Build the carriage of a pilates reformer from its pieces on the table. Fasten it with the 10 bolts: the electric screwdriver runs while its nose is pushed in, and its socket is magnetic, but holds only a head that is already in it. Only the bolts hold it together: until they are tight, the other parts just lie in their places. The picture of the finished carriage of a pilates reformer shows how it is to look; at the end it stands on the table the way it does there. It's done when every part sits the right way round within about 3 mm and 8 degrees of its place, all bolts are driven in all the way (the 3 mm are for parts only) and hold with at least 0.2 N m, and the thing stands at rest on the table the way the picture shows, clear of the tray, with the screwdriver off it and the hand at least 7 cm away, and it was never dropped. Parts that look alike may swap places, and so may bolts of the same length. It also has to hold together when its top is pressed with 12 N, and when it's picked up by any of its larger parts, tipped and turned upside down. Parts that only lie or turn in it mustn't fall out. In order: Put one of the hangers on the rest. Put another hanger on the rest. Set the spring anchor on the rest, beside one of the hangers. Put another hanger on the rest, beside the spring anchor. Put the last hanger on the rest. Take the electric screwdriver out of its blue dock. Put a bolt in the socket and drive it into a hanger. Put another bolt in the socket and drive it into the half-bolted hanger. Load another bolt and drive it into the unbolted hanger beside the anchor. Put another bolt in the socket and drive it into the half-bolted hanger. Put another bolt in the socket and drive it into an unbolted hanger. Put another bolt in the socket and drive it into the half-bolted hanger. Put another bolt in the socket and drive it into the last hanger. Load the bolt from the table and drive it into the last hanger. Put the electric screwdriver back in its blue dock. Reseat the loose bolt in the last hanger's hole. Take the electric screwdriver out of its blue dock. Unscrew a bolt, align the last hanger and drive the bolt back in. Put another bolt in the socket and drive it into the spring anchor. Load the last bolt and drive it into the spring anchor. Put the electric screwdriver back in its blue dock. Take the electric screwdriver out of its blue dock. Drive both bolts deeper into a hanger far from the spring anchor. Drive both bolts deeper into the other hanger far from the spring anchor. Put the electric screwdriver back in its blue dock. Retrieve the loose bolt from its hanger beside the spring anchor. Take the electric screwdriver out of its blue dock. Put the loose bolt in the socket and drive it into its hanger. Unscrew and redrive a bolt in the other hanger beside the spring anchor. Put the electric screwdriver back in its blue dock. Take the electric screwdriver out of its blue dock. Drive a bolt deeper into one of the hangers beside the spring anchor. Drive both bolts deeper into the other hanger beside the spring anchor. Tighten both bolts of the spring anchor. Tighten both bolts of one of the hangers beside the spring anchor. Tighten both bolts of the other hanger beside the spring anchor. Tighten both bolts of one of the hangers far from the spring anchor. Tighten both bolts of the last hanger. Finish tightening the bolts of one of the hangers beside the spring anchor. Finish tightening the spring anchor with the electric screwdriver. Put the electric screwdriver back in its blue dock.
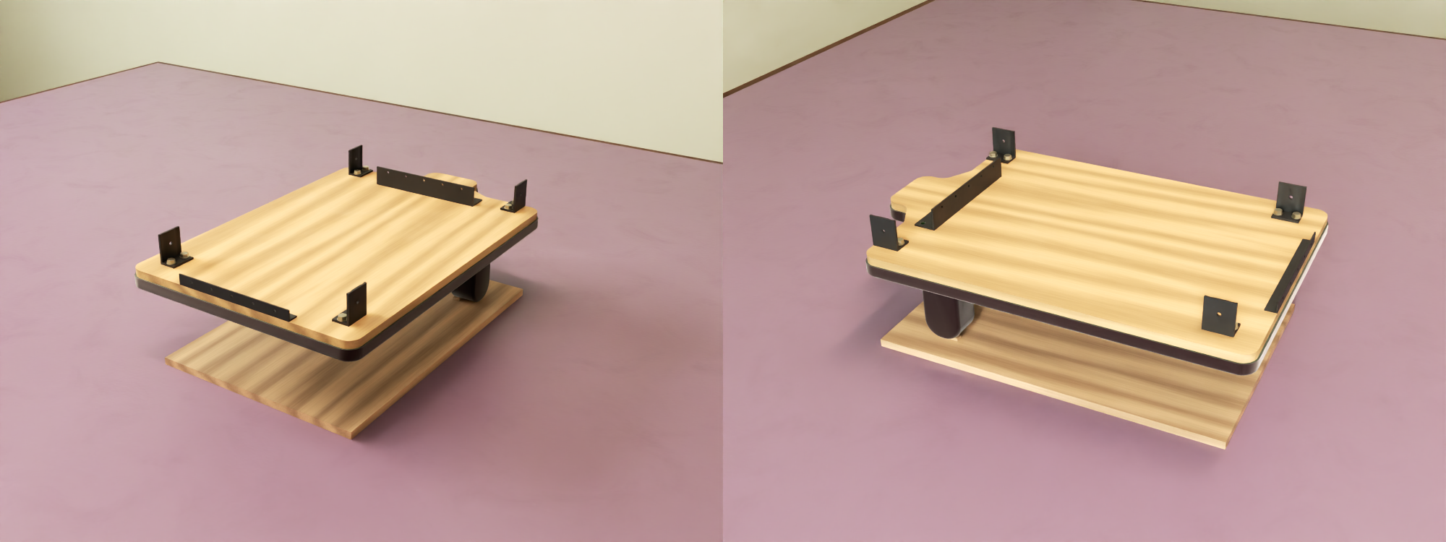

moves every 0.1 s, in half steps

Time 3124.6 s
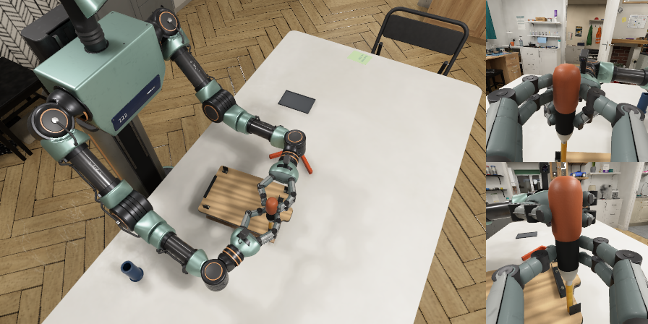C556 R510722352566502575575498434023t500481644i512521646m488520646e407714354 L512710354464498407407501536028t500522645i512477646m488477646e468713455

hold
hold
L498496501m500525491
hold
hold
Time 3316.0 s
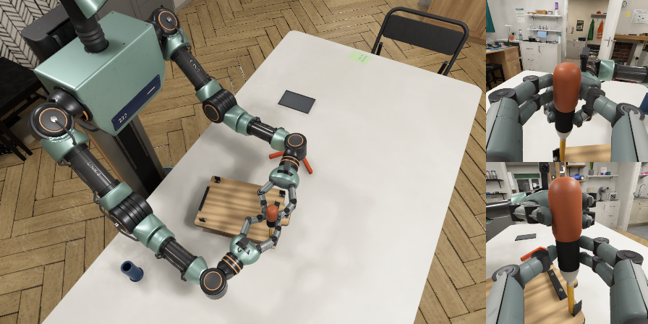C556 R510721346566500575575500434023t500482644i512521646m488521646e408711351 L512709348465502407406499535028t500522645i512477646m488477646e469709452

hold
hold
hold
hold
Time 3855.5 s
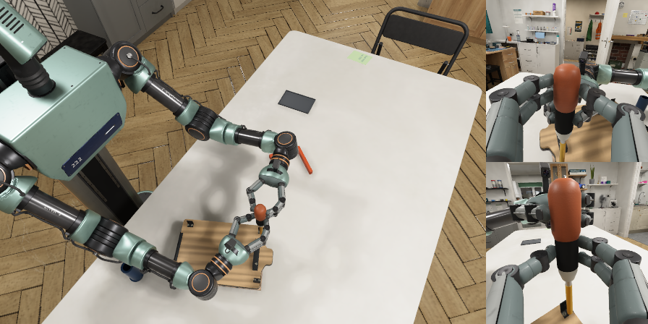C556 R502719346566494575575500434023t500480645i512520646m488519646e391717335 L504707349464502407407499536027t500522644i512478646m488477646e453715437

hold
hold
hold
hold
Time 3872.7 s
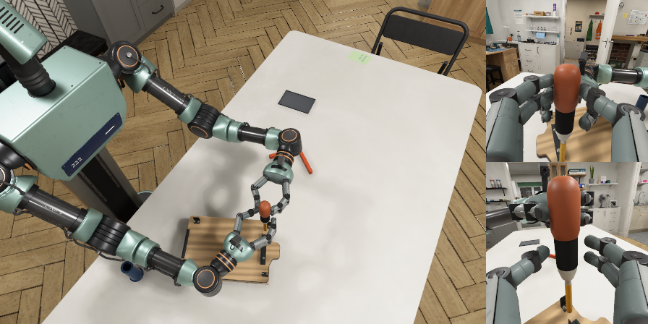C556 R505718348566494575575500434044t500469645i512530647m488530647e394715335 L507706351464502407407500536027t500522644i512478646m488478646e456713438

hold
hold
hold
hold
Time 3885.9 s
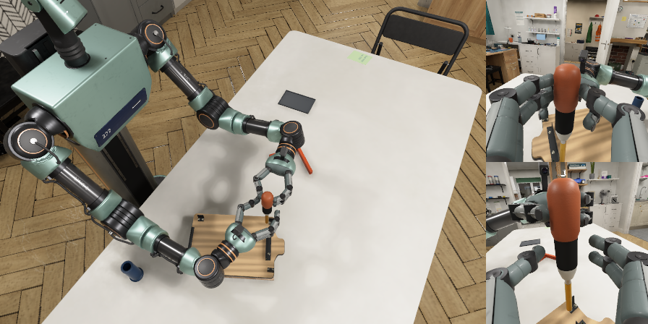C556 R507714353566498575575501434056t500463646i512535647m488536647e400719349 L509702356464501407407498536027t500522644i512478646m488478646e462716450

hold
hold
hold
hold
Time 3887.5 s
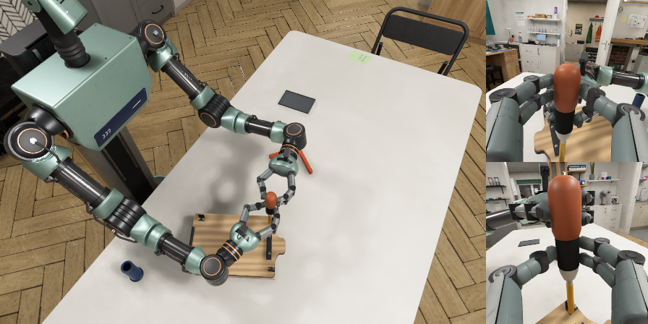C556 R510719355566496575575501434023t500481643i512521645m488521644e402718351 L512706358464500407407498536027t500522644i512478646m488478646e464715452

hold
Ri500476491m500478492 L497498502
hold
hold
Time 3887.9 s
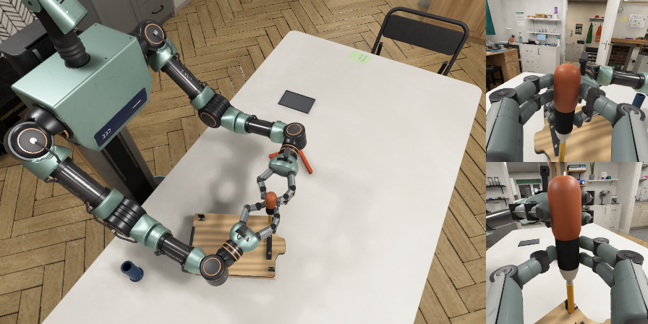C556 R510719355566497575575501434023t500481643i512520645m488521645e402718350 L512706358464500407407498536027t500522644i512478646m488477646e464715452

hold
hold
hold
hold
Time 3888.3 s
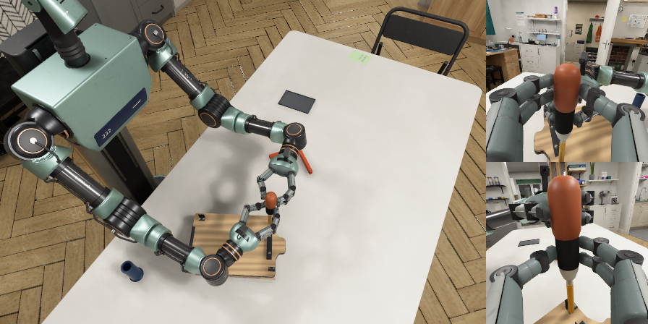C556 R510719355566497575575501434023t500481643i512520645m488521645e402718350 L512706358464500407407498536027t500522644i512478646m488477646e464715452

hold
Lm500527488
hold
hold
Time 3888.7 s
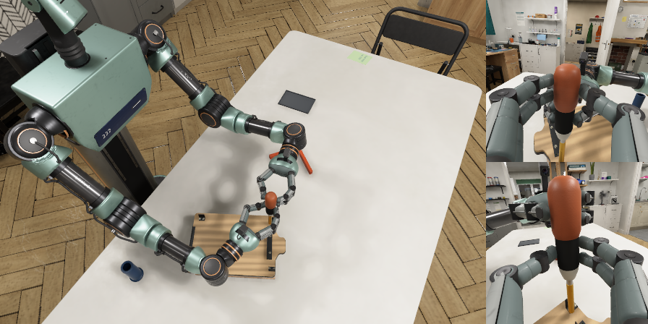C556 R510719355566497575575501434023t500481643i512520645m488521645e402718350 L512706358464500407407498536027t500522644i512478646m488478646e464715452

hold
hold
hold
hold
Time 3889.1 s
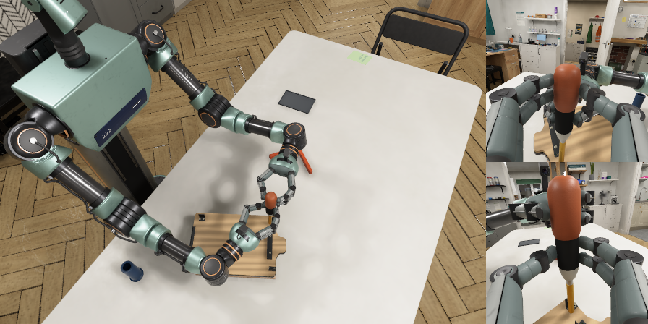C556 R510719355566497575575501434023t500481643i512520645m488521645e402718350 L512706358464500407407498536027t500522644i512478646m488478646e464715452

hold
hold
hold
hold
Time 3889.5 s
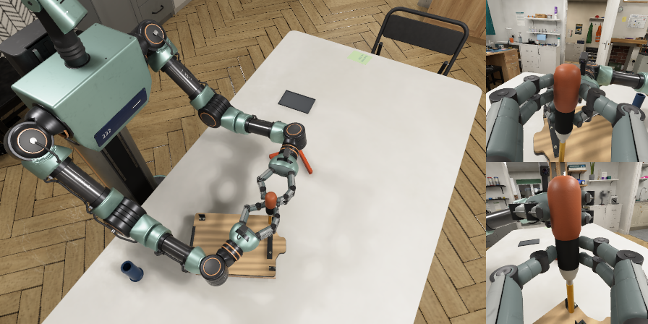C556 R510719355566497575575501434023t500481643i512520645m488521645e402718350 L512706358464500407407498536027t500522644i512478646m488478646e464715452

hold
hold
Ri500476490
hold
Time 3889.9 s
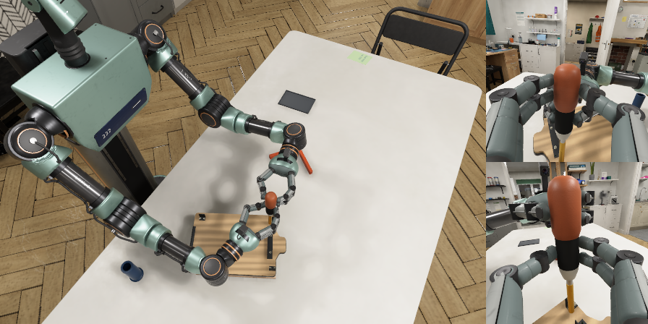C556 R510719355566497575575501434023t500481643i512520645m488521645e402718350 L512706358464500407407498536027t500522644i512478646m488478646e464715452

hold
hold
hold
hold
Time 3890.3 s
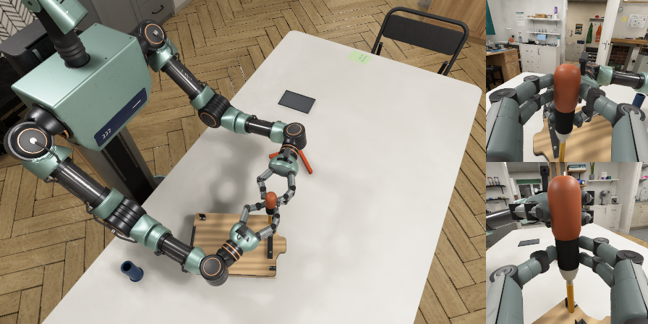C556 R510719355566497575575501434023t500481643i512520645m488521645e402718350 L512706358464500407407498536027t500522644i512478646m488478646e464715452

hold
hold
hold
hold
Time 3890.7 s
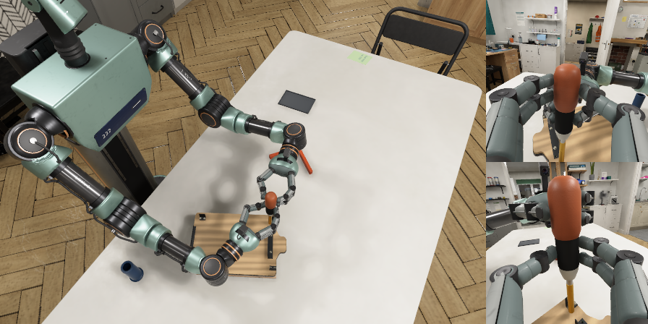C556 R510719355566497575575501434023t500481643i512520645m488521645e402718350 L512706358464500407407498536027t500522644i512478646m488478646e464715452

hold
hold
hold
hold
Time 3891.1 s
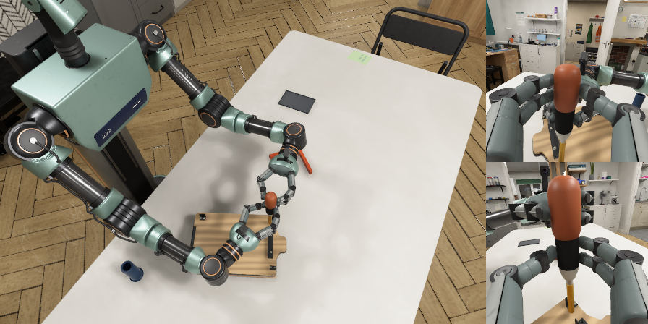C556 R510719355566497575575501434023t500481643i512520645m488521645e402718350 L512706358464500407407498536027t500522644i512478646m488478646e464715452

hold
hold
hold
hold
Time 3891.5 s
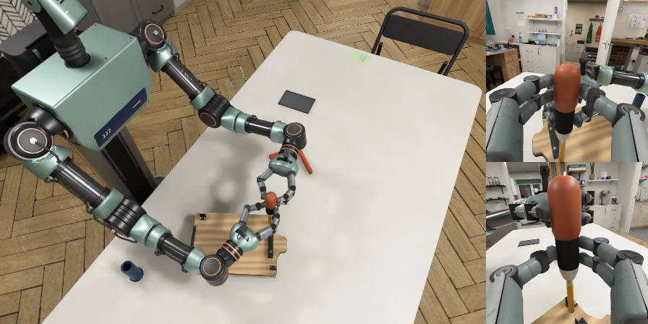C556 R510719355566497575575501434023t500481643i512520645m488521645e402718350 L512706358464500407407498536027t500522644i512478646m488478646e464715452

hold
hold
hold
hold
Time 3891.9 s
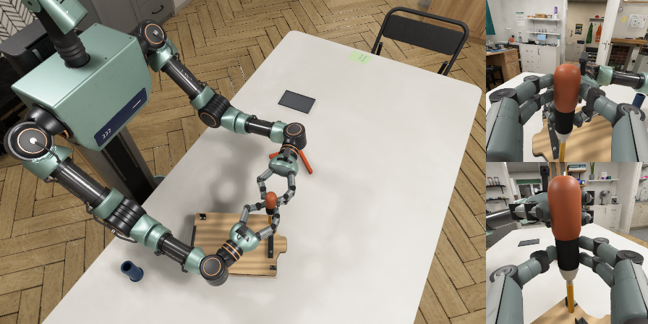C556 R510719355566497575575501434023t500481643i512520645m488521645e402718350 L512706358464500407407498536027t500522644i512478646m488478646e464715452

hold
Li500524491
hold
hold
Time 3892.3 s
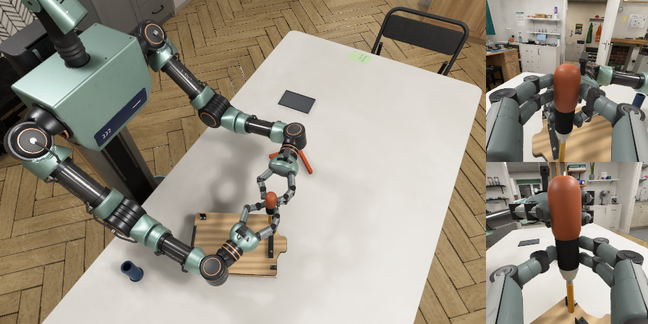C556 R510719355566497575575501434023t500481643i512520645m488521645e402718350 L512706358464500407407498536027t500522644i512478646m488478646e464715452

hold
hold
hold
hold
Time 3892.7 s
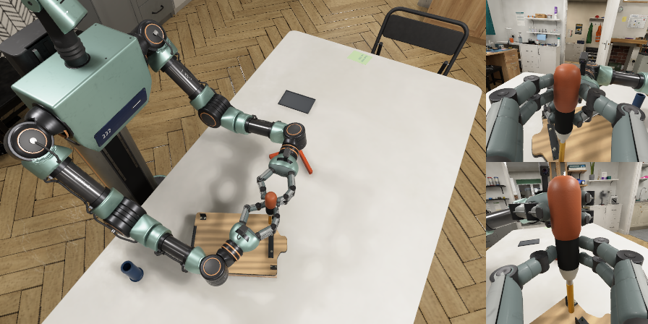C556 R510719355566497575575501434023t500481643i512520645m488521645e402718350 L512706358464500407407498536027t500522644i512478646m488478646e464715452

hold
hold
hold
hold
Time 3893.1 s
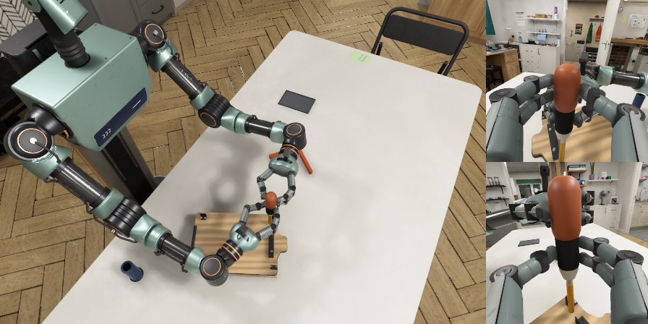C556 R510719355566497575575501434023t500481643i512520645m488521645e402718350 L512706358464500407407498536027t500522644i512478646m488478646e464715452

hold
hold
hold
hold
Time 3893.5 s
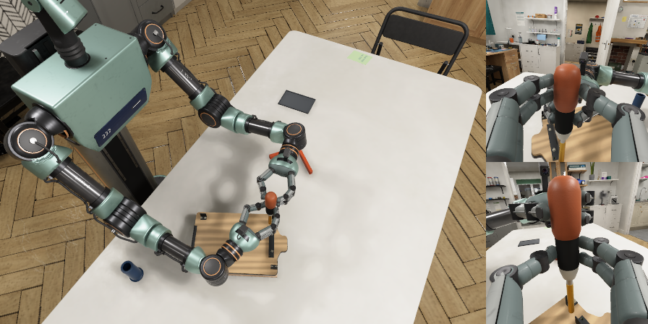C556 R510719355566497575575501434023t500481643i512520645m488521645e402718350 L512706358464500407407498536027t500522644i512478646m488478646e464715452

hold
hold
hold
R498498504 L498496504
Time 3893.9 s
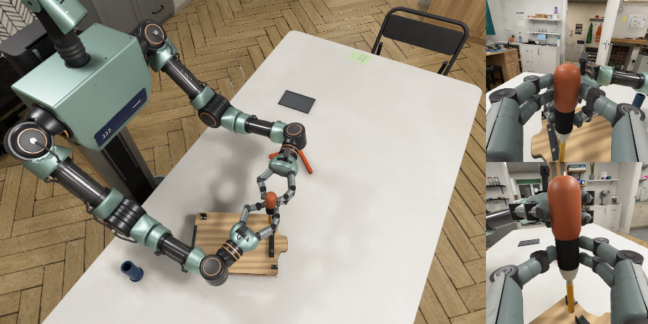C556 R510719355566497575575501434023t500481643i512520645m488521645e402718350 L512706358464500407407498536027t500522644i512478646m488478646e464715452

R504496512 L503496510
R509496518 L507496520
R511498522 L510496520
R509500518 L507498517
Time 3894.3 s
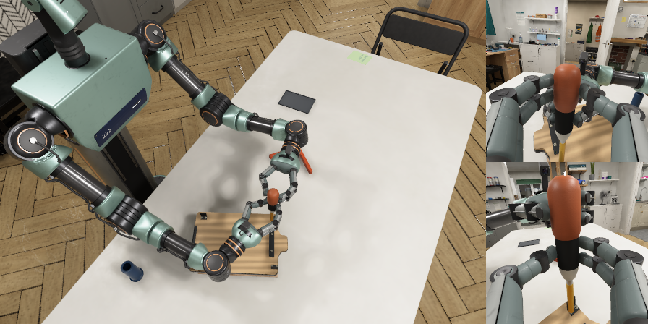C556 R512719358566496575575501434023t500481643i512520645m488521645e403718352 L514706361464500407407498536027t500522644i512478646m488478646e465715454

R503502510 L503502510
R498504504 L499504506
R497506502 L498504501
L498502501
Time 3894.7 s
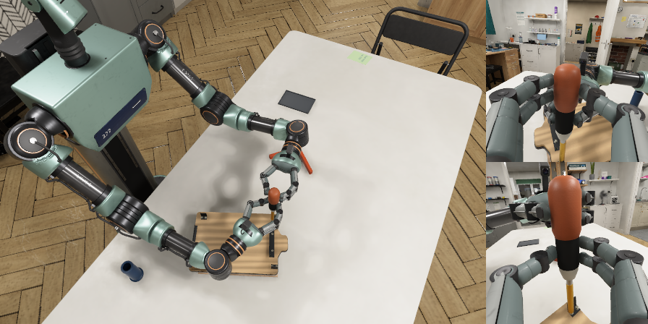C556 R512720359566496575575501434023t500481643i512521645m488521645e403718353 L514708362464500407407498536027t500522644i512478646m488478646e465715454

R497502502 L498500501
R497502502 L497500502
R497502502 L497502502
R498502501
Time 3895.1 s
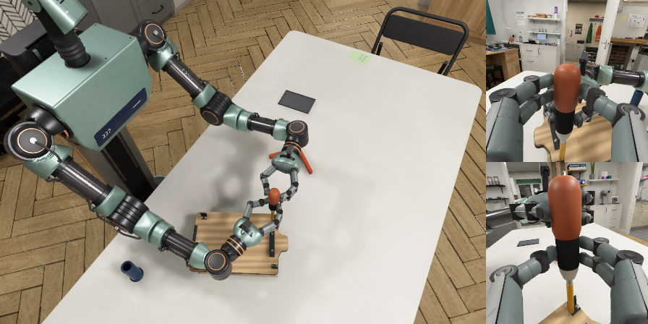C556 R512721359566496575575501434023t500481643i512521645m488521645e403718353 L514708362464500407407498536027t500522644i512478646m488478646e465715454

L498498501
R498502501 L498500501
R498504504t500527487 L498504501
R498510504 L498508501
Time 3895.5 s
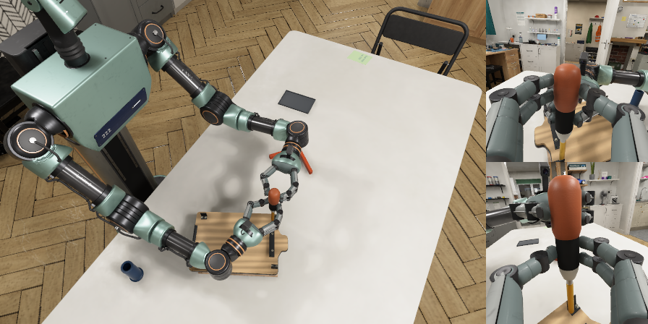C556 R512722359566496575575501434023t500481643i512521645m488521645e403717353 L514709362464500407407498536027t500522644i512478646m488478646e466715454

R498512501 L498510501
R498512501i500475489 L500510500
L500508500
Lm500526489
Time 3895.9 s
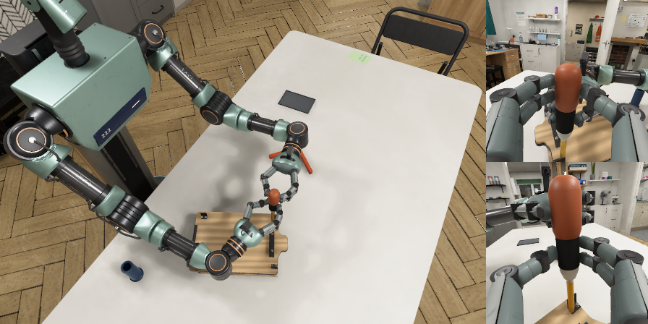C556 R512723359566496575575501434023t500482643i512521646m488521646e404717353 L515710362464500407407499536027t500523645i512479645m488479645e466715454

Rm500477491 Lt500468484i500522492m500524490
hold
hold
hold
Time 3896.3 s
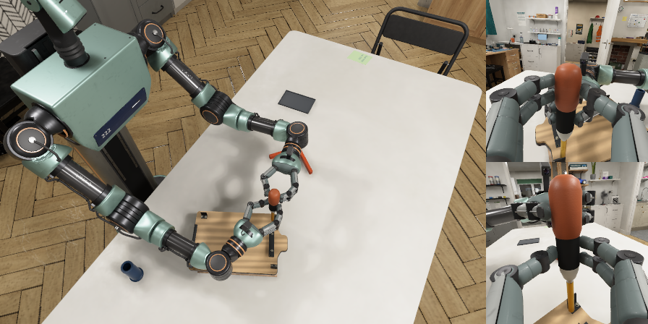C556 R512723359566496575575501434023t500482643i512521646m488521646e404717352 L515710362465500407407499535027t500523645i512479645m488479645e466715455

Rt500526488i500474488
R500500500m500476490 L497500500
R500496500 L497496500t500467483
R498494501 L497492500
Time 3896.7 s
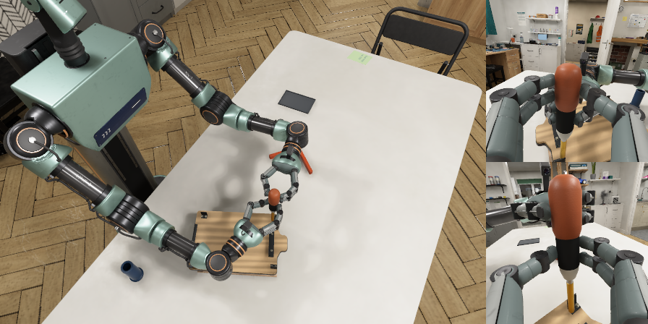C556 R512722359566496575575501434023t500482643i512521646m488521646e404717352 L515710362465500406406498535027t500523645i512479645m488479645e466715455

R498494501 L497494500
Rm500477491 L497496500t500468484
Rt500527487i500475489 Li500523491m500525490
hold
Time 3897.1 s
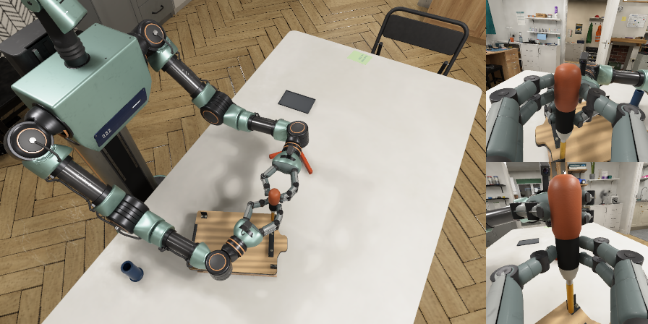C556 R512722359566497575575501434023t500481643i512521646m488521645e404717353 L515709362464500407407498536027t500522644i512478646m488478646e466715454

hold
hold
R500498503500498500500t500519492i500482493m500484494 L497496500500498500500
R500496503500492500500t500506498i500494499m500495499 L496496501500492500500
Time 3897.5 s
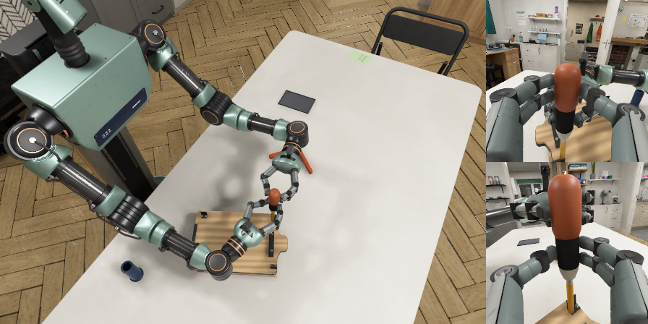C556 R512722359565497576576501435023t500481643i512521646m488521645e404717353 L515709362465500406406498535027t500522644i512478646m488478646e466715455

R498496501500488500500t500499500i500501500m500501500 L494496502500488500500
R498494501t500498500i500502500m500502500 L496494501500490500500
Rt500497500i500503500m500503500
Rt500496500i500504500m500504500
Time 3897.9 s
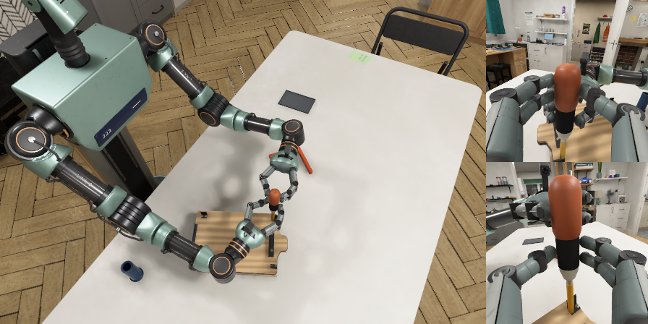C556 R512722359562497579579502438029t500478644i512524646m488524646e406714350 L515709362470501405405498530027t500522644i512478646m488478646e462718456

R497494502t500492501i500506500m500506500 L496492501
R497494502
R497494502t500495501m500503500 L497490502
R497492502t500497501m500502501 L497490502
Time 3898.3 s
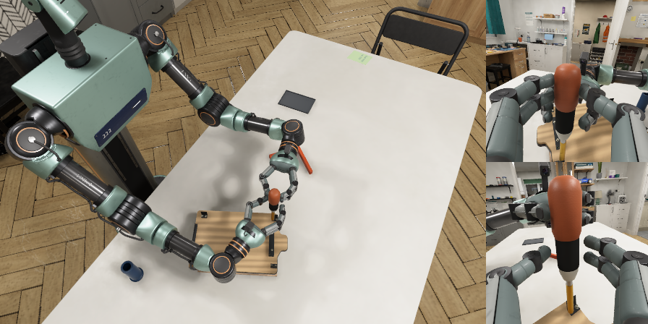C556 R512721359562497579579501438042t500471645i512529646m488529646e406714351 L514708362470500405405498530027t500522644i512478646m488478646e462718456

L497490502
R496494501i500501501 L496494501
R497494500 L497492500
R497492500500504500500 L498492501500504500500
